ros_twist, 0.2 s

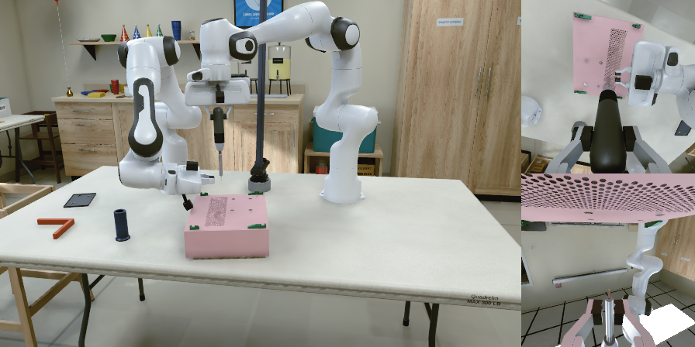R 491 -71 199, -33 93 -13, -94 -34 0, 12. L 478 -41 405, 2 1 -100, 35 -94 -1, 32. Camera 1748 316 617, -94 -17 -29, -17 99 -1

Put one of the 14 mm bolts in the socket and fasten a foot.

right_twist: {linear: {x: 0.031, y: -0.126, z: -0.014}, angular: {x: -0.01, y: -0.16, z: 0.04}}
right_gripper: {position: 0.012}
left_twist: {linear: {x: 0.000, y: 0.000, z: 0.000}, angular: {x: 0.00, y: 0.00, z: 0.00}}
left_gripper: {position: 0.000}
